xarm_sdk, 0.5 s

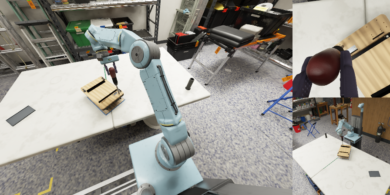R 535 204 296, -51 -5 -86, -12 99 1, 34. Base. Camera 11 159 661, 59 -21 -78, -34 -94 0
arm.set_servo_cartesian([535.4, 204.3, 295.9, 179.3, -31.1, -173.0])
arm.set_gripper_position(405)
base.move(0.0, 0.0, 0.0)

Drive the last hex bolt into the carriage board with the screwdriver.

arm.set_servo_cartesian([540.1, 202.6, 295.6, 179.1, -31.0, -191.7])
arm.set_gripper_position(305)
base.move(-0.1, 0.2, 0.0)
